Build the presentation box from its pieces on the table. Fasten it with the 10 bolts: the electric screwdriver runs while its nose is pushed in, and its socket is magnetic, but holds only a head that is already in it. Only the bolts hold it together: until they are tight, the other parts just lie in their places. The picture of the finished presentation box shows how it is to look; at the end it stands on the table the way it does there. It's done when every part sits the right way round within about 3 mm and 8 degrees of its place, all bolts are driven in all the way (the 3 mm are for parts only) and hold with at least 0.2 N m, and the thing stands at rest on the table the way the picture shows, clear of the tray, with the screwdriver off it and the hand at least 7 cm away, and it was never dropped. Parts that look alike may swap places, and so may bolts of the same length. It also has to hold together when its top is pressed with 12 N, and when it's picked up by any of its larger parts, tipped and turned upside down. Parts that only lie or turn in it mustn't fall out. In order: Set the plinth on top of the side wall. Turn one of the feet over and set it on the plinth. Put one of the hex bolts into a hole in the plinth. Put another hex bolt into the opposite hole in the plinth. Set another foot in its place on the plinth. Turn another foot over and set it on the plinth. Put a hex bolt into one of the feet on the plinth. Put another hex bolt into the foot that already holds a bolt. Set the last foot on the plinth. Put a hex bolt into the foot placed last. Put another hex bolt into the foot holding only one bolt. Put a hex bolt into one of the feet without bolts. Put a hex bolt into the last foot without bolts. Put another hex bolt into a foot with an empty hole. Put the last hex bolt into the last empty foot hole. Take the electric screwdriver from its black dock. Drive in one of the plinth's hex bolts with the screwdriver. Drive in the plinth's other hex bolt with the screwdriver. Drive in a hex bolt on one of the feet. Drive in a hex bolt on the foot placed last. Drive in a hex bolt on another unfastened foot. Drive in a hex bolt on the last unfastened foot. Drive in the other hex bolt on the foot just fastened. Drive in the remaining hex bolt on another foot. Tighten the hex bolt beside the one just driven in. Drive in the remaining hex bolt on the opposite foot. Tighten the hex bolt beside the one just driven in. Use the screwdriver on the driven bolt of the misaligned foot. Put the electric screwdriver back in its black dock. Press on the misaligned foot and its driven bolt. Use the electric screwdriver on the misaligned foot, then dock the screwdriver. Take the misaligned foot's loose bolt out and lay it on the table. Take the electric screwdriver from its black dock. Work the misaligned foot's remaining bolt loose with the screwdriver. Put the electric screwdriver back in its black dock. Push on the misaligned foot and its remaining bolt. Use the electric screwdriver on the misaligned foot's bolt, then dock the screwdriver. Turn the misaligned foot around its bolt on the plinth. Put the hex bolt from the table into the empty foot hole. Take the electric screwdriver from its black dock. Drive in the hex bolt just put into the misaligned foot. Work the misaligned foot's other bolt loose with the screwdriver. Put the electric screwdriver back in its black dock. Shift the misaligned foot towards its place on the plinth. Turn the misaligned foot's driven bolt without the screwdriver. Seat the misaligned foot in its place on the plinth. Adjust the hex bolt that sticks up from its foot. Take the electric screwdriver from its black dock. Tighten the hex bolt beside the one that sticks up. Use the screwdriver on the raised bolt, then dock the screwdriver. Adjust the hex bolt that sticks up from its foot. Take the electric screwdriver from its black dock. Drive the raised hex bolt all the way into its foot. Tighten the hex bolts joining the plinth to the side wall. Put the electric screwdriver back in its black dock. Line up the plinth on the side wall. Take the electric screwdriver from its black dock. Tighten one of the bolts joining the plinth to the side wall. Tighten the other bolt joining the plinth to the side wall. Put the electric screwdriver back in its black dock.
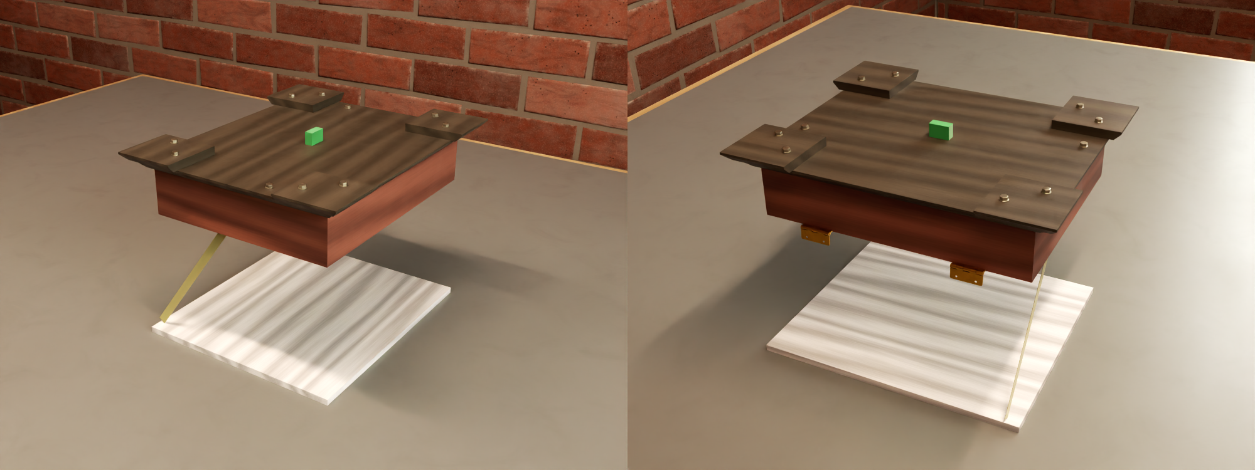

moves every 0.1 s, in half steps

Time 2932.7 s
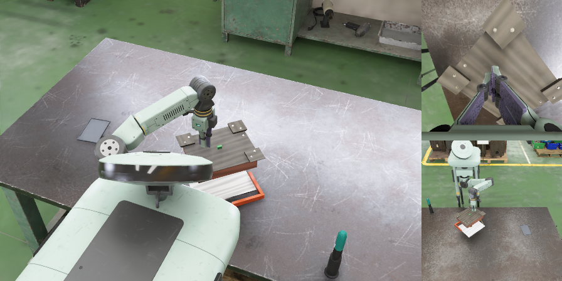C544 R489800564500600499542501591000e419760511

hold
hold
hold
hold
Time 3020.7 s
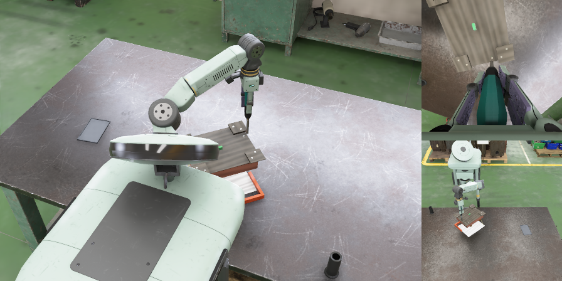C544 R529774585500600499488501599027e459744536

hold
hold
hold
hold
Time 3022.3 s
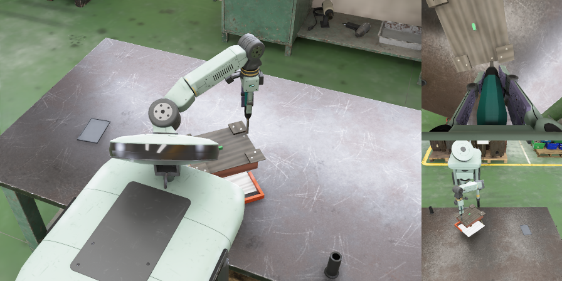C544 R529774585500600499488501599027e459744536

hold
hold
hold
hold
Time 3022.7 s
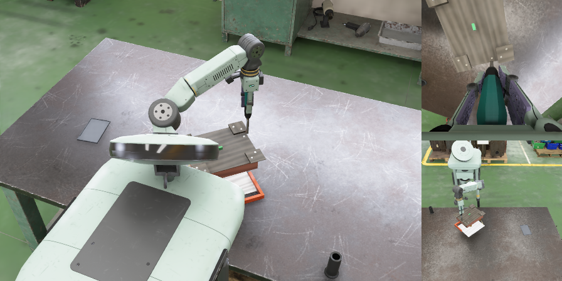C544 R529774585500600499488501599027e459744536

hold
hold
hold
hold
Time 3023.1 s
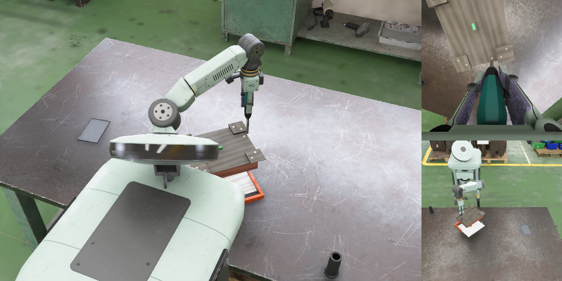C544 R529774585500600499488501599027e459744536

hold
hold
hold
hold
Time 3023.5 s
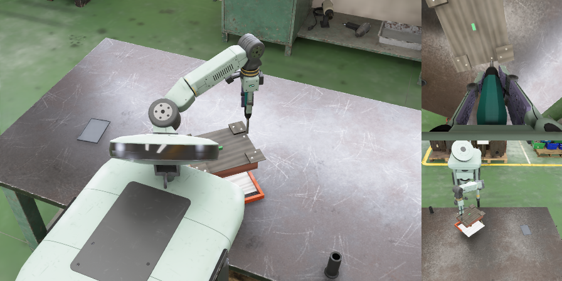C544 R529774585500600499488501599027e459744536

hold
hold
hold
hold
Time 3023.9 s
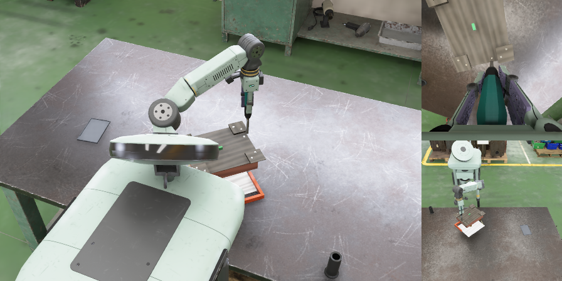C544 R529774585500600499488501599027e459744536

hold
hold
hold
hold
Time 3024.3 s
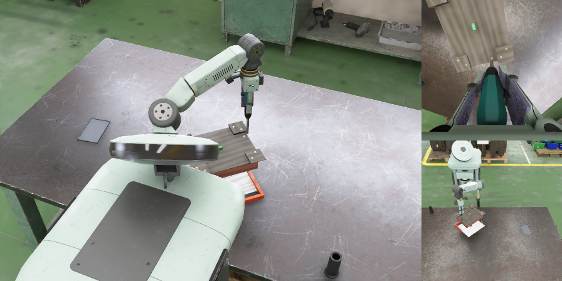C544 R529774585500600499488501599027e459744536

hold
hold
hold
hold
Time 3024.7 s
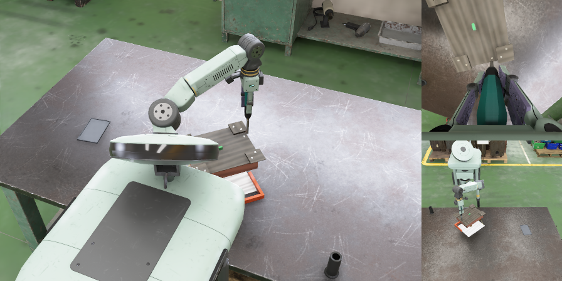C544 R529774585500600499488501599027e459744536

hold
hold
hold
hold
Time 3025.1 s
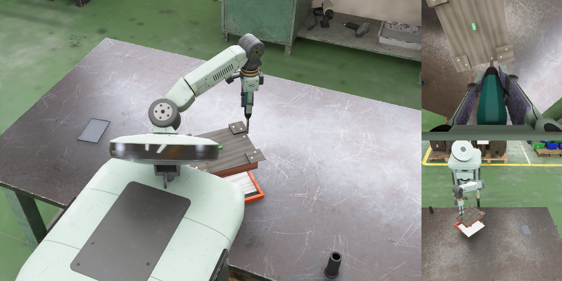C544 R529774585500600499488501599027e459744536

hold
hold
hold
hold
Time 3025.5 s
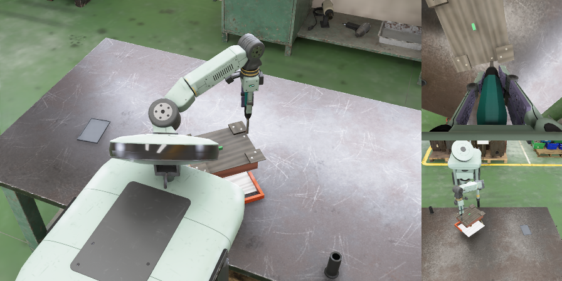C544 R529774585500600499488501599027e459744536

hold
hold
hold
hold
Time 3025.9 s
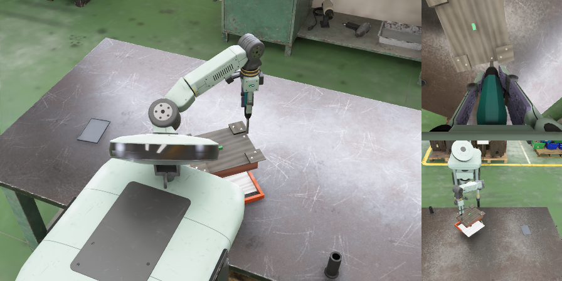C544 R529774585500600499488501599027e459744536

hold
hold
hold
hold
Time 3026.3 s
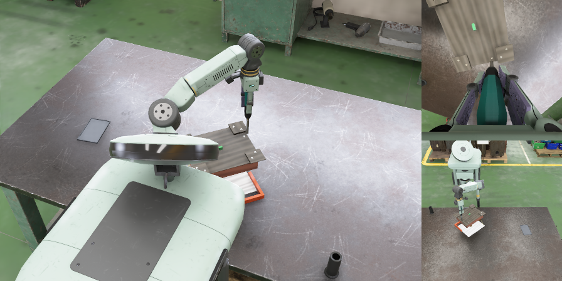C544 R529774585500600499488501599027e459744536

hold
hold
hold
hold
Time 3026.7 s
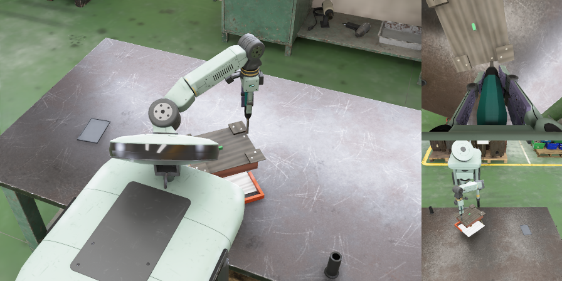C544 R529774585500600499488501599027e459744536

hold
hold
hold
hold
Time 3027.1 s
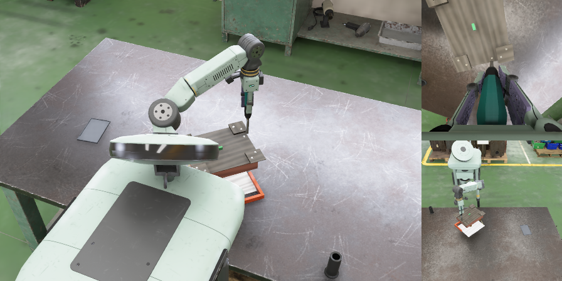C544 R529774585500600499488501599027e459744536

hold
hold
hold
hold
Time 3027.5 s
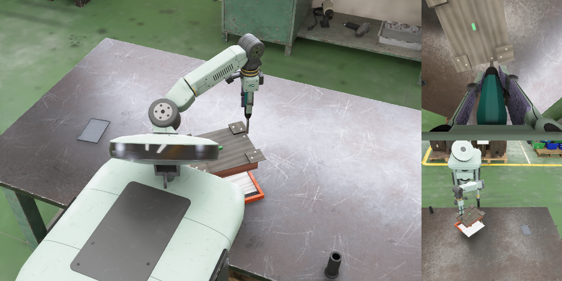C544 R529774585500600499488501599027e459744536

hold
hold
R498498500
R496502499
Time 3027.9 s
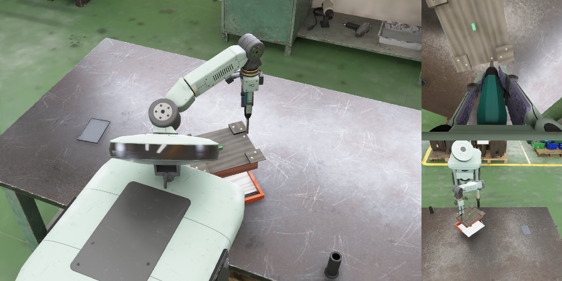C544 R528774585500600499488501599027e459744536

R491504497
R489506498
R490508500500498500500
R492508499
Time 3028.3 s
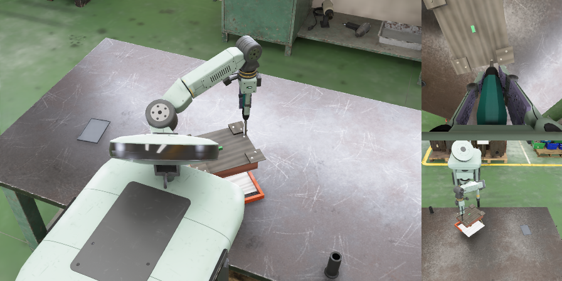C544 R526776585500600500487500599027e457745536

R494506499
R498506498
R500504500
R500504500
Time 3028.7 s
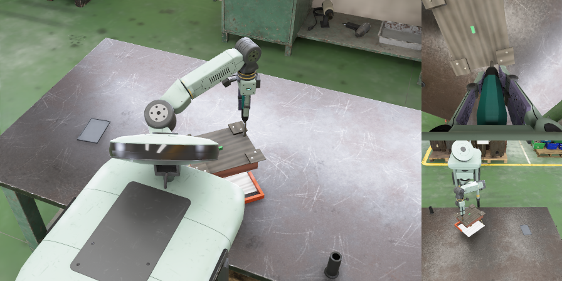C544 R526777585500600499487501599027e456746536

R500502500
hold
R500502500
R500502500
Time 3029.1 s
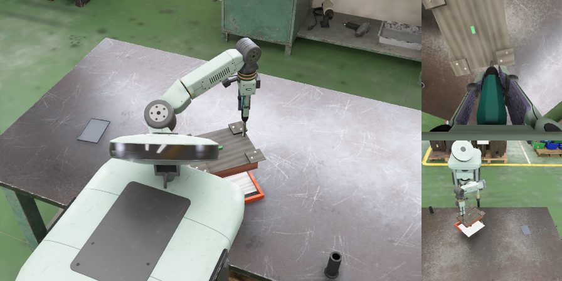C544 R526777585500600500487500599026e456746536

R500504500
hold
hold
hold
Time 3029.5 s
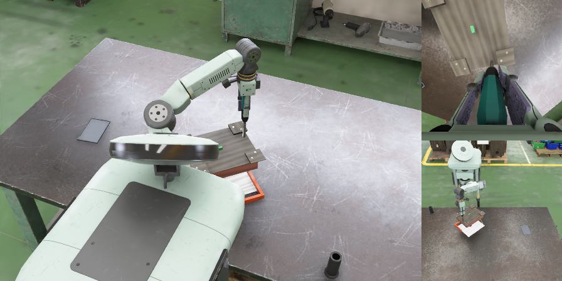C544 R526778585500600500487500599027e455746536

hold
hold
hold
R502500500500506500500
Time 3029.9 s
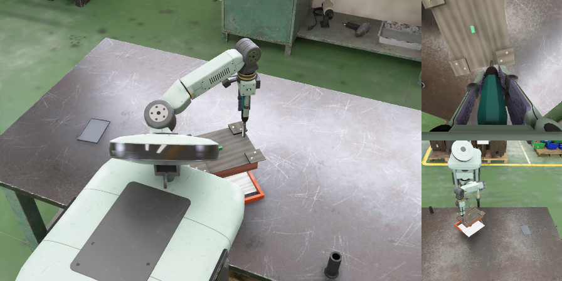C544 R526778585500600499487501599027e456746536

R502502500502514500500
R502502500500520500500
R500502500500522500500
R498502498498524500500
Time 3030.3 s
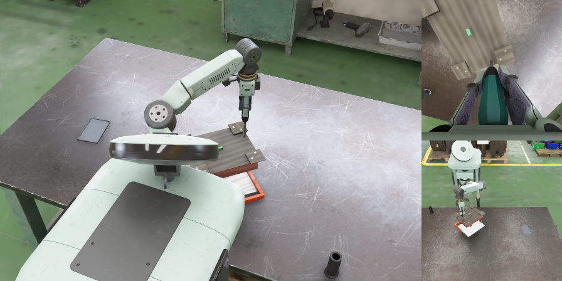C544 R526778585500600500501500600027e456746537

R498502500500524500500
R500502500500524500500
R498500500500524500500
R500502502500524500500
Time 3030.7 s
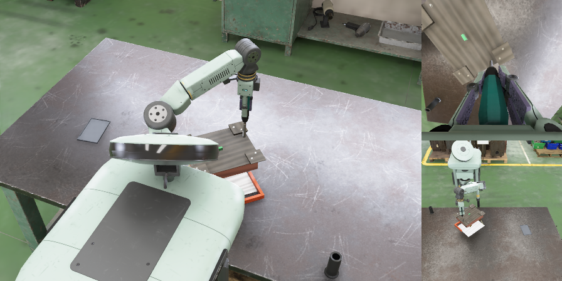C544 R526778585500600500519500598026e455747537

R498502502498524500500
R500502502500524500500
R502502502502524502500
R502502500502524502500
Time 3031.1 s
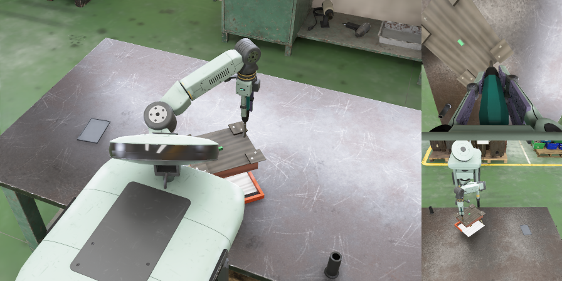C544 R526778585500600500535500594027e455748538

R500504502500524502500e503512508
R502502502500524500500
R500502500500522500500
R502502500498522500500
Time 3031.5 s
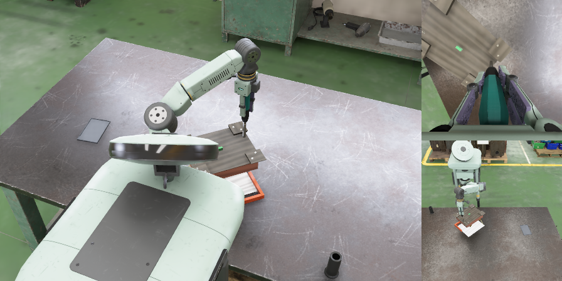C544 R526778585500600501550500587026e456750539

R502502500500522500500
R500502500498522500500
R500502500500522500500
R498502500500524500500
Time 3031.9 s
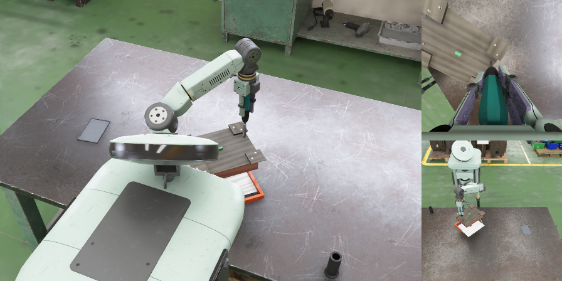C544 R526777585500600500563500578026e456751539

R498502502500524500500
R498502502500522500500
R500502502500522500500
R502502502500522500500
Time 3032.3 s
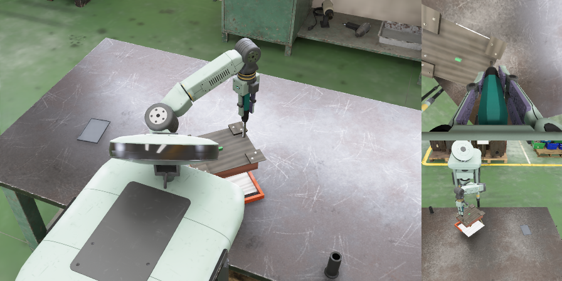C544 R526777585500600500575500566026e456752540

R502502502500522500500
R502502500498522500500
R500502500500522500500
R500502500502518500500
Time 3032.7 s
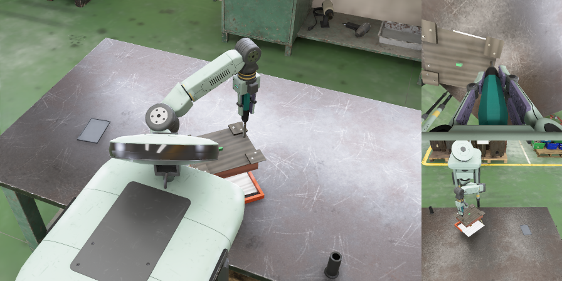C544 R526777585500600500584500554026e457752540

R500502500502510500500
hold
hold
hold
